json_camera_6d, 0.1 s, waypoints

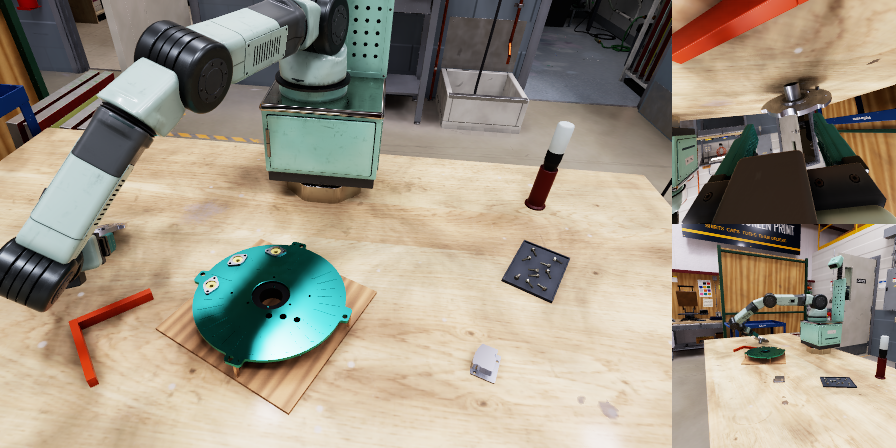R -432 39 728, -29 -9 95, -94 21 -27, 77. Camera 600, 3 -78 -62
{"arm": {"position": [-0.432, 0.039, 0.728], "rotation": [0.176, 0.973, 0.150, -0.940, 0.211, -0.269], "gripper": 0.077}}

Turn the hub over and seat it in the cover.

{"arm": {"position": [-0.442, 0.000, 0.724], "rotation": [0.108, 0.990, -0.093, -0.994, 0.104, -0.046], "gripper": 0.094}}
